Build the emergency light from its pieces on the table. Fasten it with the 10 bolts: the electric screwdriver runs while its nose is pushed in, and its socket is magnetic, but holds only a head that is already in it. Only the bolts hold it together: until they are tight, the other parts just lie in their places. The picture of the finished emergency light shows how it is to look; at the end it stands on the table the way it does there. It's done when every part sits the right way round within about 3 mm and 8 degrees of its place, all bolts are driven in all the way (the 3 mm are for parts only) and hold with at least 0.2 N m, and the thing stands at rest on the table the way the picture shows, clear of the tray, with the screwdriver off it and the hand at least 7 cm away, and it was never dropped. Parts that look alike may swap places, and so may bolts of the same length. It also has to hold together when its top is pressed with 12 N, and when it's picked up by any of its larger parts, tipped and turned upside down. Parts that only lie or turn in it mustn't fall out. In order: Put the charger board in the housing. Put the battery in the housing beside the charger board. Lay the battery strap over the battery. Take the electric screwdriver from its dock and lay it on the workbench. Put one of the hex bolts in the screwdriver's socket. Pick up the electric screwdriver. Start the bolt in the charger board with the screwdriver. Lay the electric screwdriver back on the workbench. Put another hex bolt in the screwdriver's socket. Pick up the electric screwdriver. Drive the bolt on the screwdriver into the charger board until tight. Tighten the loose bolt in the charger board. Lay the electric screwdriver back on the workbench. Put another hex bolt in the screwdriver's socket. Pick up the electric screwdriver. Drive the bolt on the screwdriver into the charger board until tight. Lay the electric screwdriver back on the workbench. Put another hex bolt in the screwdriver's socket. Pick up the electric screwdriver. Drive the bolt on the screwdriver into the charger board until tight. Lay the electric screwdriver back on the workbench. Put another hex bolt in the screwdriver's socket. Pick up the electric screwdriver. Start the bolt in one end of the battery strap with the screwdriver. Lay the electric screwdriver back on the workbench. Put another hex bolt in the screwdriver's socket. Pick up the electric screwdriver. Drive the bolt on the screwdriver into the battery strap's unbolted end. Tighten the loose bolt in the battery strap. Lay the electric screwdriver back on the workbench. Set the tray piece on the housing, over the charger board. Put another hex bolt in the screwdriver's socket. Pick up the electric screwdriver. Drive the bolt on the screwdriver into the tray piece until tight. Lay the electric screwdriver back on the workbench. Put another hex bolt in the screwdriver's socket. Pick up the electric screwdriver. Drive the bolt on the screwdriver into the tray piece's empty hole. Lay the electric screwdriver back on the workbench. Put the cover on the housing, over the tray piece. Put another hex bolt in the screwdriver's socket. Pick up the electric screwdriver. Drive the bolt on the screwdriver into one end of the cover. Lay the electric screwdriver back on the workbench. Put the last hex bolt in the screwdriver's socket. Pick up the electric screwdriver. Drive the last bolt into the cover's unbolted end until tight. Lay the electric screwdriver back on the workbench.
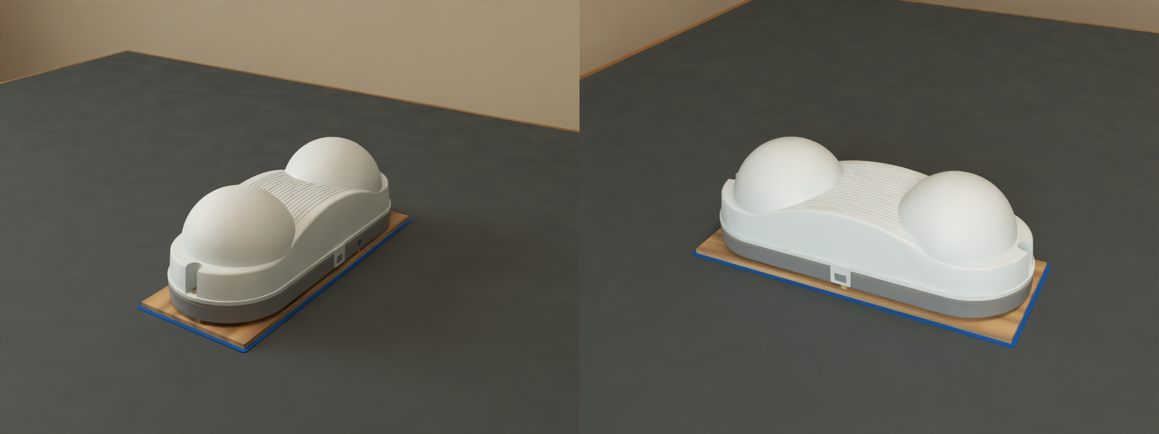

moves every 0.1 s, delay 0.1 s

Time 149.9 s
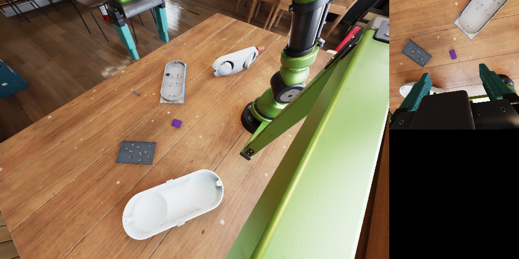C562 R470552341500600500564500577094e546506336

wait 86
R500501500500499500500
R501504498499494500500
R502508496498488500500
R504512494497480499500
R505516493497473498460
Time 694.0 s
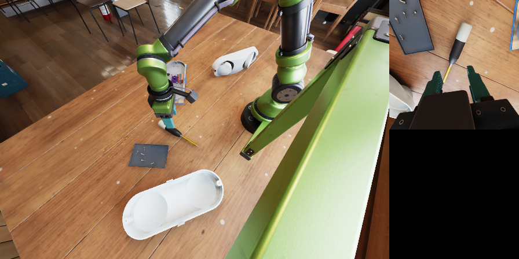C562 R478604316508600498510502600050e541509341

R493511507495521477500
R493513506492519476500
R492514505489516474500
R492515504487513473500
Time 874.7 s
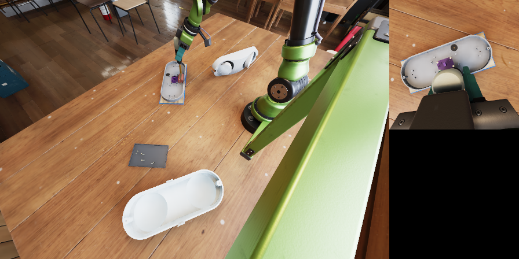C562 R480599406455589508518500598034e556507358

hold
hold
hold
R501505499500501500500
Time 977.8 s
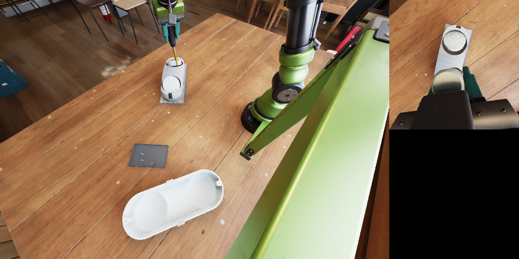C562 R475575402490595531593498537034e546507344

R499506514506501504500
R499504506503501502500
R500502502
hold
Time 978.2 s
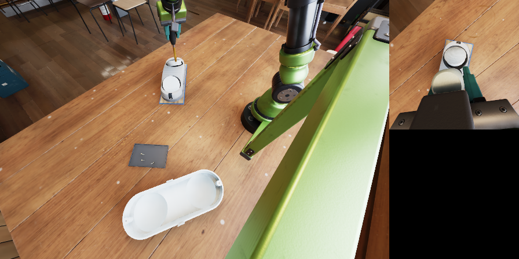C562 R475578409485590540594501534034e547507344

hold
hold
hold
hold
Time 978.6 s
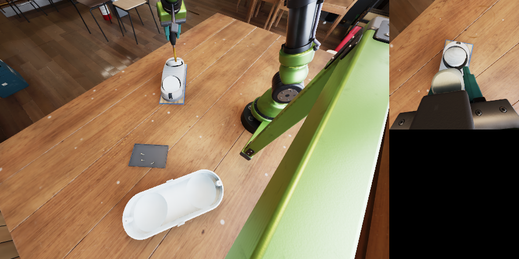C562 R475578409485590540594500534034e546507344

hold
hold
hold
hold
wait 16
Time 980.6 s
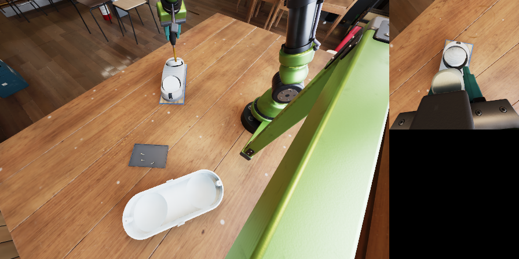C562 R475578409485590540594500534034e546507344

hold
hold
hold
hold
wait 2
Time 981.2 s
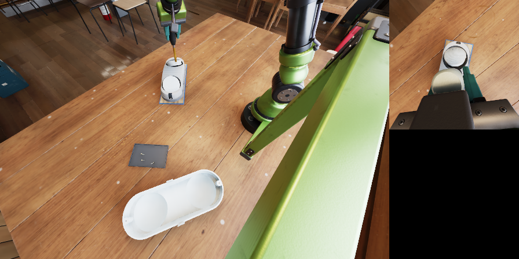C562 R475578409485590540594500534034e546507344

hold
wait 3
R501500503
R501502505
R500506505
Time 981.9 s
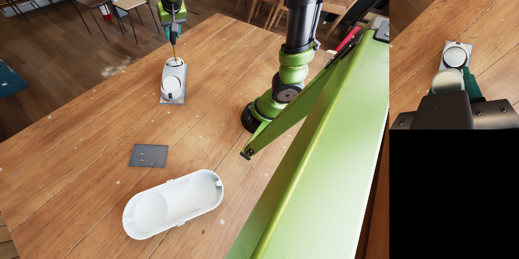C562 R475579410485590540594500534034e546507345

R500510504
R500511502
R500509500
hold
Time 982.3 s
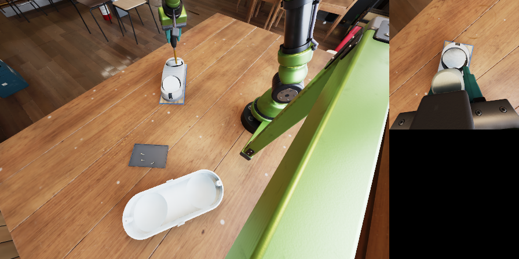C562 R475583411485590540594500534034e545508346

R501501500
hold
R500499500
hold
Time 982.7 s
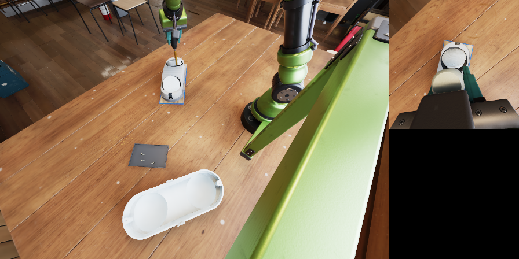C562 R475584411485590540594500534034e544508346

hold
hold
hold
hold
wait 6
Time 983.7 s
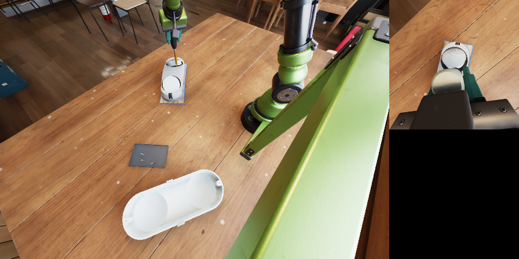C562 R475584411485590540594500534034e544508346

hold
hold
hold
hold
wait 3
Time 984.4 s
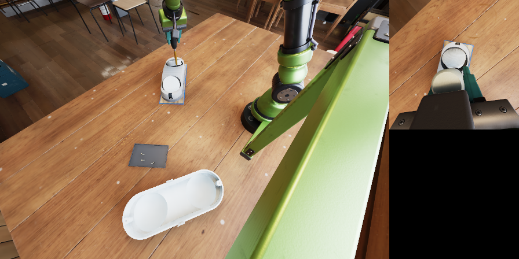C562 R475584411485590540594500534034e544508346

hold
hold
hold
hold
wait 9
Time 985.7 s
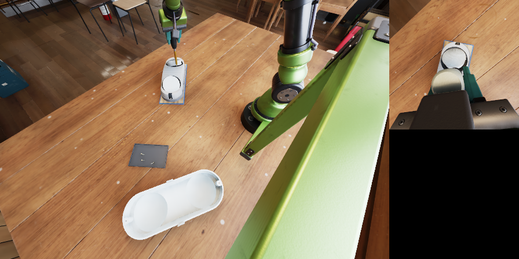C562 R475584411485590540594500534034e544508346

hold
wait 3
R500501500
R499502500
R499502500
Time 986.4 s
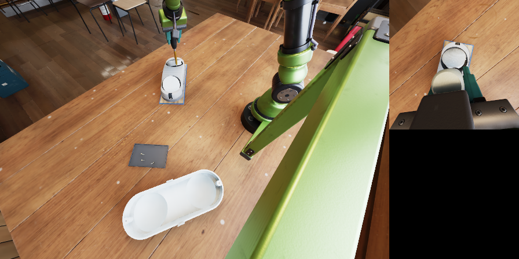C562 R475584411485590540594500534034e544508346

R499501500
R500502500
R500502500
R500502500
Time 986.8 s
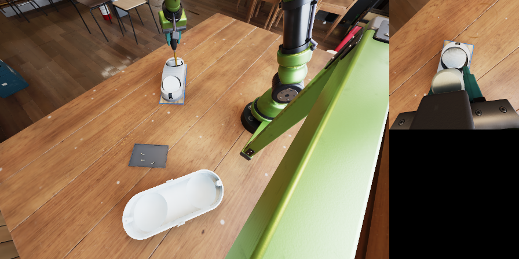C562 R475585411485590540594500534034e544509346

R500502499
R500503499
R500503500
R500503500
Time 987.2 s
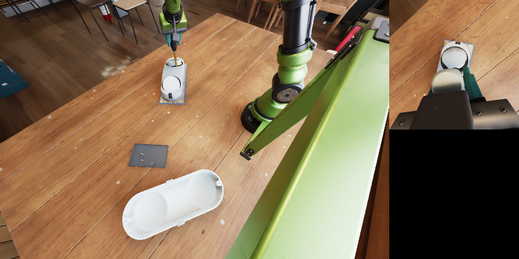C562 R475587411485590540594500534034e543509346

R500504500
R500505500
R500505500
R500504500
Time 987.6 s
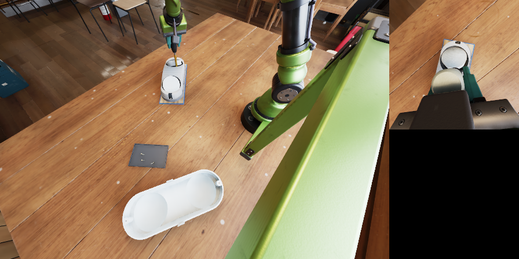C562 R475589411485590540594500534034e543509346

R500504500
R500505499
R500505499
R500504500
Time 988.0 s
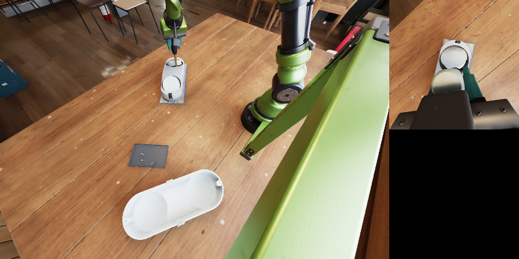C562 R475591411485590540594500534034e542510346

R500504500
R501504500
R501504500
R500504500
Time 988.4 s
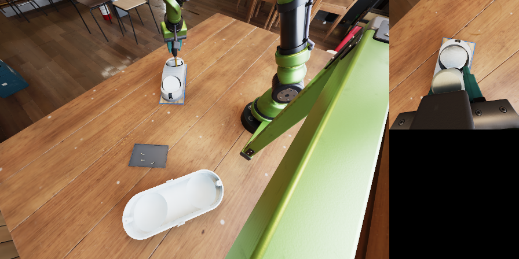C562 R475593411485590540594500534034e541510347

hold
R500500500
hold
hold
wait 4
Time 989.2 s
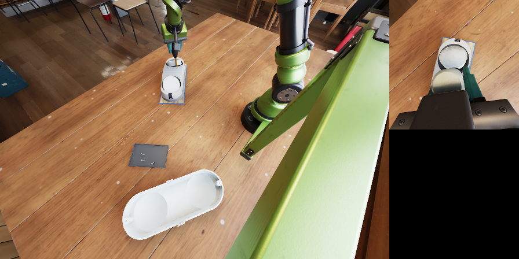C562 R475594411485590540594500534034e541510347

hold
hold
hold
hold
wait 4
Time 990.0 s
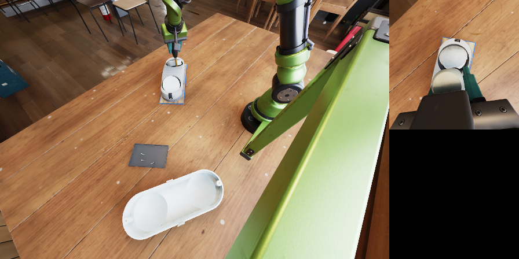C562 R475594411485590540594500534034e541510347

hold
hold
hold
hold
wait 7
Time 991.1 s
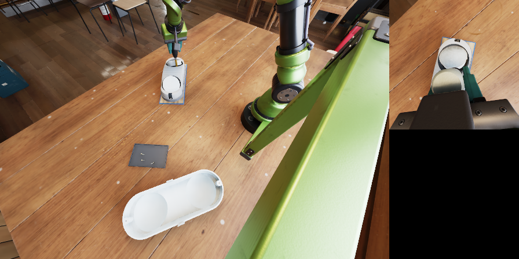C562 R475594411485590540594500534034e541510347

hold
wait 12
R500500500
R500501500
R500502499
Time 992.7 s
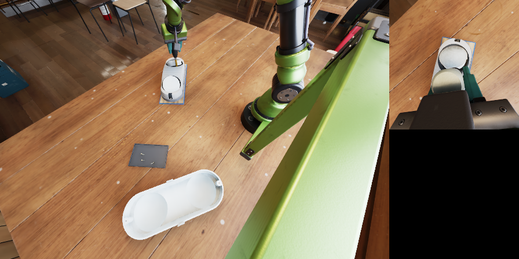C562 R475595411485590540594500534034e541510347

hold
R500501499
R500502500
R500502500
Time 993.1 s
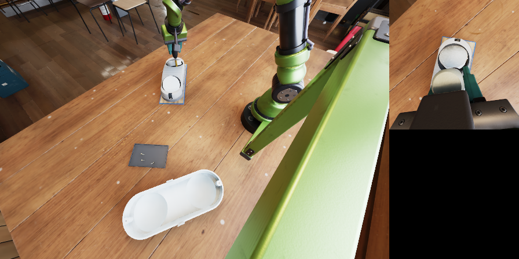C562 R475595411485590540594500534034e541510347

R500502499
R500502499
R500502500
R500501500
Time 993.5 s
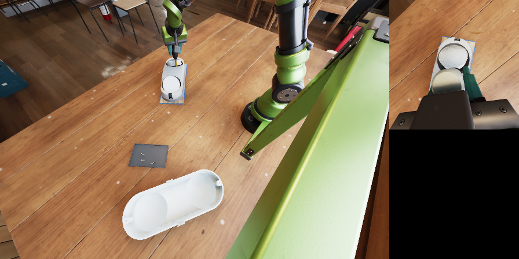C562 R475597411485590541594500534034e540511347

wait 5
R500500500
R500501500
R500502500
R500503500
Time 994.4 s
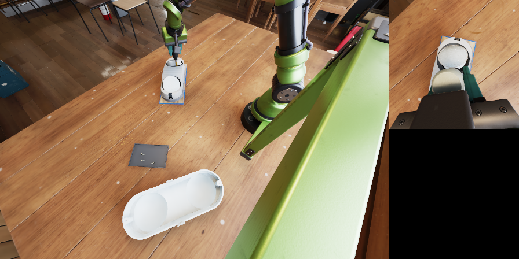C562 R475597411485590540594500534034e540511347

hold
R500503500
hold
hold
R500503500
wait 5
R500503500
hold
hold
R500504500
hold
hold
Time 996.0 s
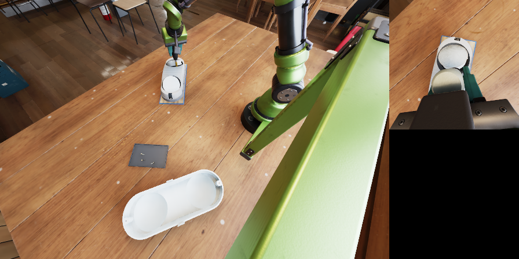C562 R475598411485590540594500534034e540511347

hold
hold
hold
hold
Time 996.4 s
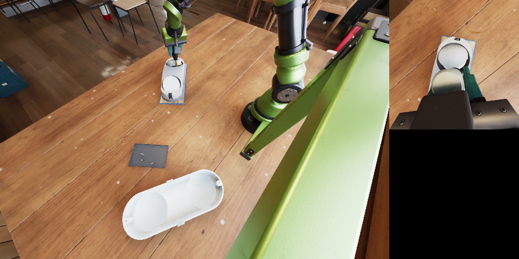C562 R475598411485590540594500534034e540511347

hold
R500502500
hold
hold
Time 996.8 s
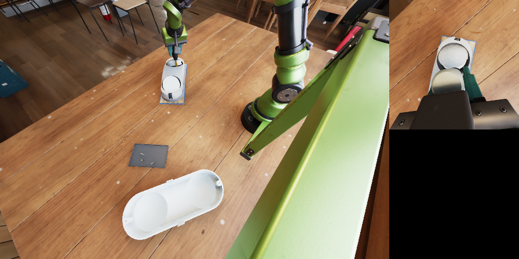C562 R475598411485590540594500534034e540511347

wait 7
R500503500
R500505500
hold
R500504500
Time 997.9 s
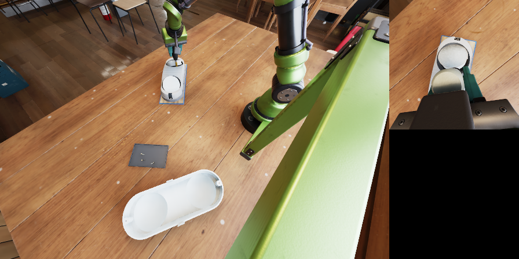C562 R475598411485590540594500534034e540511347

R500505500500500501500
hold
hold
R500505500
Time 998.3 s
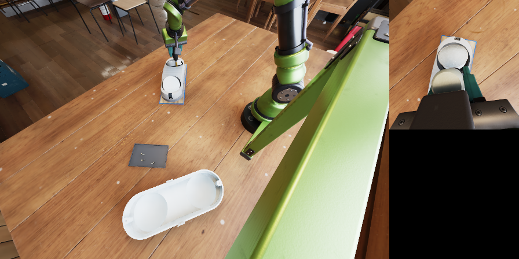C562 R475598411485590540594500534034e540511347

hold
hold
R500505500
hold
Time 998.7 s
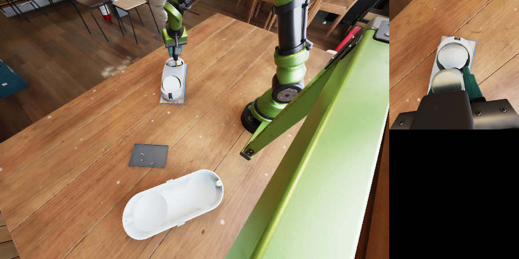C562 R475598411485590540594500534034e540511347

hold
R500505501
R500506501
hold
